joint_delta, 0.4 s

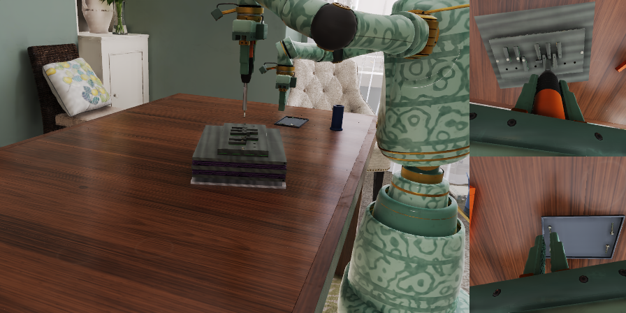R joints 82 29 -78 98 110 -111 94, 507 -103 68, 0 6 -100, 16 -99 -6, 9. L joints 105 65 -74 102 148 -138 90, 486 369 257, 0 0 -100, 0 -100 0, 30. Torso joints 241. Base. Camera 107 1447 391, 33 -89 -31, -93 -36 4

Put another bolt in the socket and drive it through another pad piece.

R513495479500509485543501 L457533519505457528445470 B500500500
